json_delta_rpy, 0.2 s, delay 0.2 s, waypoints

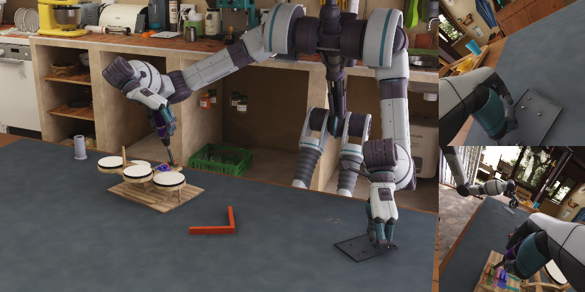R 638 -407 957, -8 23 -97, 24 95 21, 25, tips 21 35 153, 34 77 154, 9 82 154. L 753 330 788, 4 -2 -100, -88 -47 -3, 0, tips 24 -45 133, 27 -72 135, 8 -54 93. Base. Camera 2017 472 1547, -84 -41 -37, -44 90 0

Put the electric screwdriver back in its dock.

{"right": {"position": {"x": 1.8, "y": 1.6, "z": 12.4}, "rotation": {"roll": -3.8, "pitch": 4.2, "yaw": -21.1}, "grip": 0.09, "thumb": {"thumb_x": 0.1, "thumb_y": 22.0, "thumb_z": -6.5}, "index": {"index_x": -1.1, "index_y": -7.6, "index_z": -2.9}, "middle": {"middle_x": -0.6, "middle_y": -13.0, "middle_z": -5.0}}, "left": {"position": {"x": -0.5, "y": -0.3, "z": 1.0}, "thumb": {"thumb_x": 0.1, "thumb_y": -0.4, "thumb_z": -0.4}, "index": {"index_x": 0.0, "index_y": 0.7, "index_z": 0.2}, "middle": {"middle_x": 0.5, "middle_y": -0.6, "middle_z": 0.2}}, "base": {"forward": 0.5, "left": -0.5, "turn_left": 0.0}}
